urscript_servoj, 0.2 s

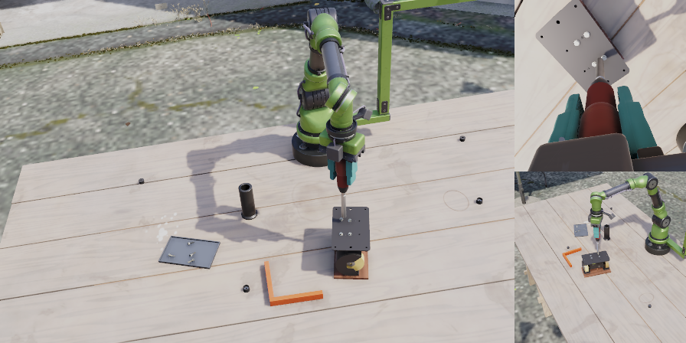R joints -5 18 -9 82 -26 96 7, 433 -15 258, 0 0 -100, -65 -76 0, 35. Camera 1516 -245 1210, -77 2 -64, 11 99 -11
servoj([-0.0795, 0.3157, -0.1508, 1.4316, -0.4583, 1.6712, 0.1255])
rq_move(161)

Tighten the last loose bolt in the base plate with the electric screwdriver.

servoj([-0.0704, 0.3038, -0.1543, 1.4667, -0.4467, 1.6411, 0.1245])
rq_move(188)
